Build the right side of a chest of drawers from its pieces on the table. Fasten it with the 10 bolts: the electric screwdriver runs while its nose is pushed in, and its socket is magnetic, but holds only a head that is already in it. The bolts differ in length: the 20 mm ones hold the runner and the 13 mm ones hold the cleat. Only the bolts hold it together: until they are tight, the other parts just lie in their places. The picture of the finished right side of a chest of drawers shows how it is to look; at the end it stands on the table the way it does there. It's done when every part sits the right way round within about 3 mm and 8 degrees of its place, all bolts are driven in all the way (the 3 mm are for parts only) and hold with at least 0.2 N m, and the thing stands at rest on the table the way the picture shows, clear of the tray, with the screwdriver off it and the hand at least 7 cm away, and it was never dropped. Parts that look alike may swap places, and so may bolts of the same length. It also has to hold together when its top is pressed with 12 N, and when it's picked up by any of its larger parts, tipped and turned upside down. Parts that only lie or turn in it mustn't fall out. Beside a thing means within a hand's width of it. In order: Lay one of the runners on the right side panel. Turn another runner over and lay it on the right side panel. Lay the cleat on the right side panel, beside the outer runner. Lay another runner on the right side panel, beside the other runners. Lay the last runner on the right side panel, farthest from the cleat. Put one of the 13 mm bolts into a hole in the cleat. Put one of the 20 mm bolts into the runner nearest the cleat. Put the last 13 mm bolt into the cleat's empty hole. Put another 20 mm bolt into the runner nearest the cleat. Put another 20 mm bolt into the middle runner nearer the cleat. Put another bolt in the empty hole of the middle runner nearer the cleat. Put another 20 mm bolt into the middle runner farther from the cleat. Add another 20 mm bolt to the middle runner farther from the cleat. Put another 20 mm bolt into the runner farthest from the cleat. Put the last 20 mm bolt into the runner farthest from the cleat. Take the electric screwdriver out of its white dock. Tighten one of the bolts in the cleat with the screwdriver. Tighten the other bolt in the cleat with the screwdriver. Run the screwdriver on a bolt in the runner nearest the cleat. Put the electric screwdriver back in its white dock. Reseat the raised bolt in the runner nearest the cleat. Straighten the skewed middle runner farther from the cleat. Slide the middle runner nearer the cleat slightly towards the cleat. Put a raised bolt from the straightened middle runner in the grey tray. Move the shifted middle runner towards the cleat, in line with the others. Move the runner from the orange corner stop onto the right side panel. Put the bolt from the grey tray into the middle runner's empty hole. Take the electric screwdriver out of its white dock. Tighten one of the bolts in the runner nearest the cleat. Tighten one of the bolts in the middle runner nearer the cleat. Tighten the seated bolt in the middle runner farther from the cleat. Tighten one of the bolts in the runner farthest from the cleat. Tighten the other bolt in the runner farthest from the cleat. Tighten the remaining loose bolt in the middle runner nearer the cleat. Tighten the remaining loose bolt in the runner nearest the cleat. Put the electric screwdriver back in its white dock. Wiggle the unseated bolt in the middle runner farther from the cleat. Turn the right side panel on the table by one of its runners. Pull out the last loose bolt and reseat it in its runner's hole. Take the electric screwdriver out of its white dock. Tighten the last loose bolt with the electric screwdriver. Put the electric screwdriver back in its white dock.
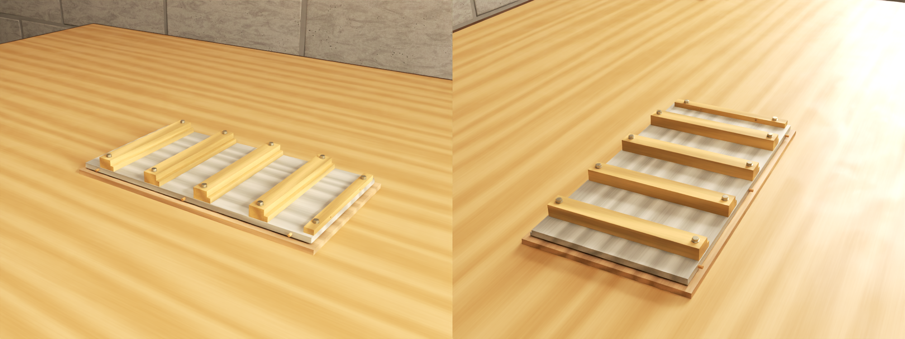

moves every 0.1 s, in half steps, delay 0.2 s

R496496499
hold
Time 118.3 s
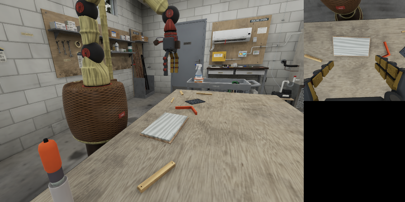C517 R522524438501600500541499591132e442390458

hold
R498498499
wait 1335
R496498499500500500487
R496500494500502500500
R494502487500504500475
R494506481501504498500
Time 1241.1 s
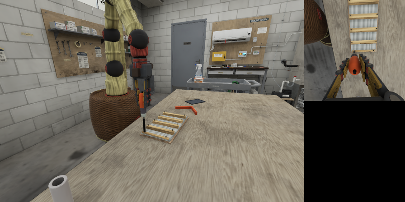C517 R486553408501600499588499452034e446415476

R499506504
hold
hold
R497504503
hold
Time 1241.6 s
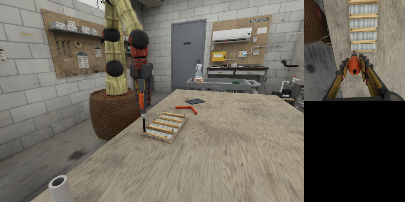C517 R486553408501600499588499452034e447415476

hold
hold
hold
hold
hold
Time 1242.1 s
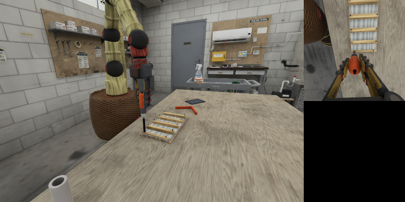C517 R486553408501600499588498452034e446415476

hold
hold
hold
hold
hold
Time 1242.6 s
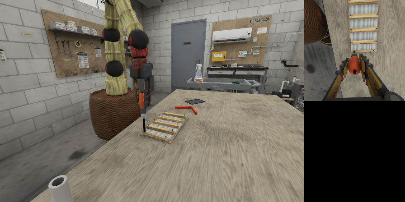C517 R486553408501600499588498452034e446415476

hold
hold
hold
hold
hold
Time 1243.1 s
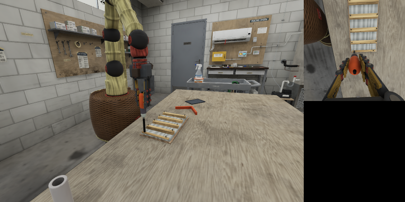C517 R486553408501600499588498452034e446415476

hold
hold
hold
hold
R497500503
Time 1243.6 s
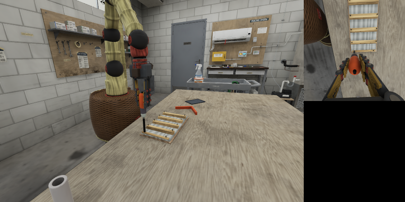C517 R486553408501600499588498452034e446415476

R499496502501500503500
R507494498503500508500
R515496493508500514500
R524496488512500519500
R529498485512500524500
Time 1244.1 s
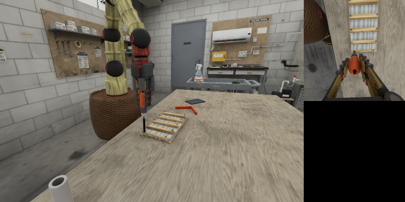C517 R487553407498600501588502452034e447415475

R532500482512500524500
R532502484511500521500
R529502485510500519500
R526500488508500518500
R518494492506500511500
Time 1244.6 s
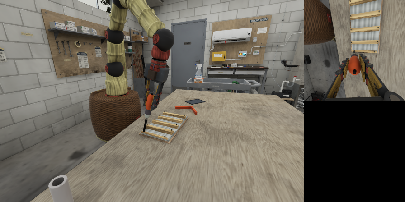C517 R495554402476596513584528454034e461423461

R508490495502500505500
R500482500501500498500
R497476503500500496500
R503470499495500492500
R513468494492500486500
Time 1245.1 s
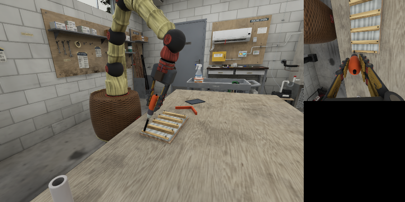C517 R498553400470594517583534455034e467428456

R526472482489500479500
R534482472487502473500
R539486470485500473500
R539490472485500473500
R532496478487500478500
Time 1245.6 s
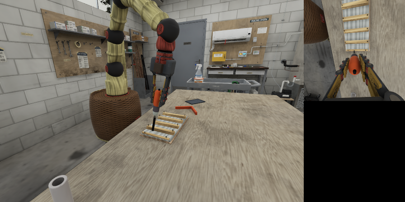C517 R505547396487599508587515453034e462423461

R520502486491500484500
R510506495
R504506500
hold
R499498504
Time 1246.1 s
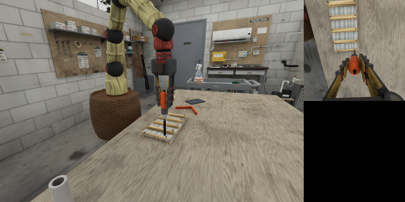C517 R511549391501600500588499452034e460422462

R497494503498500499500
hold
hold
hold
hold
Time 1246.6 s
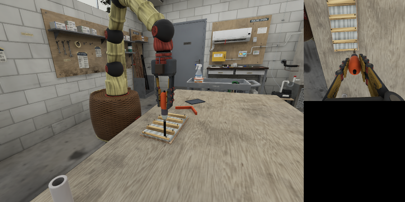C517 R511549391501600499588498452034e460422463

hold
hold
hold
hold
hold
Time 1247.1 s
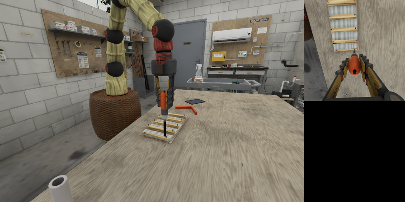C517 R511549391501600499588499452034e460422463

hold
hold
hold
hold
hold
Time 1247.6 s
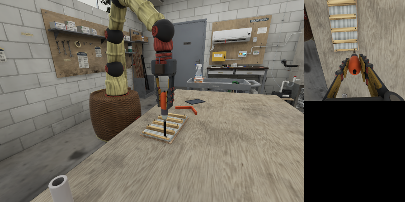C517 R511549391501600499588499452034e460422463

hold
hold
hold
hold
hold
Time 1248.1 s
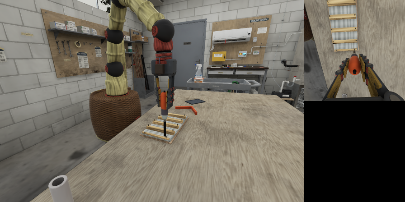C517 R511549391501600499588499452034e460422463

hold
hold
hold
hold
hold
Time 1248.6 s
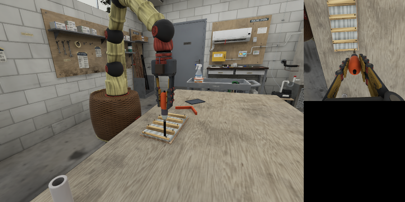C517 R511549391501600499588499452034e460422463

hold
hold
hold
hold
hold
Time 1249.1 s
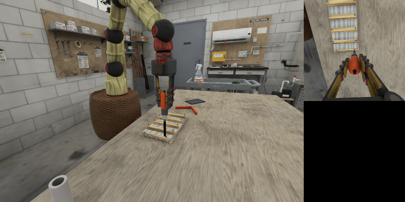C517 R511549391501600499588499452034e460422463

hold
hold
hold
hold
hold
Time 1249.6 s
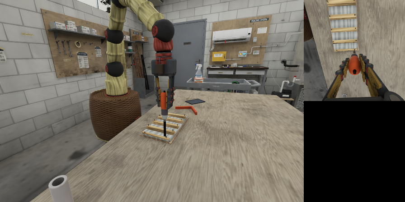C517 R511549391501600499588499452034e460422463

hold
hold
hold
hold
hold
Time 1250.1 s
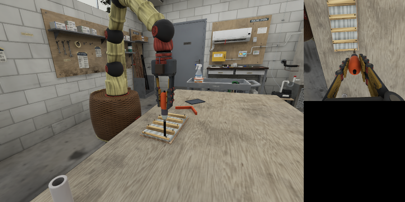C517 R511549391501600499588499452034e460422463

hold
hold
hold
hold
hold
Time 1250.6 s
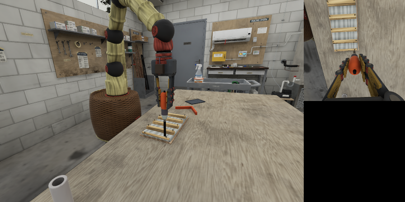C517 R511549391501600499588499452034e460422463

hold
hold
hold
hold
hold
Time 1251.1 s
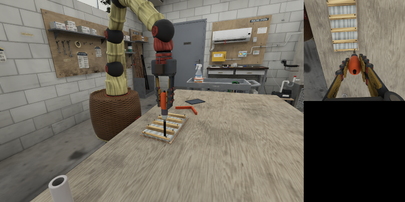C517 R511549391501600499588499452034e460422463

hold
hold
hold
hold
hold
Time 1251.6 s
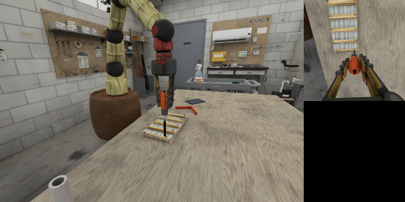C517 R511549391501600499588499452034e460422463

hold
hold
hold
hold
hold
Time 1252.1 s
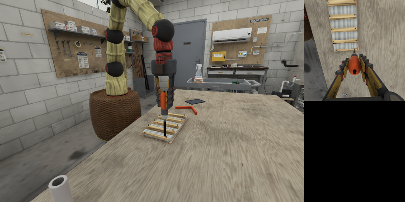C517 R511549391501600499588499452034e460422463

hold
hold
hold
hold
hold
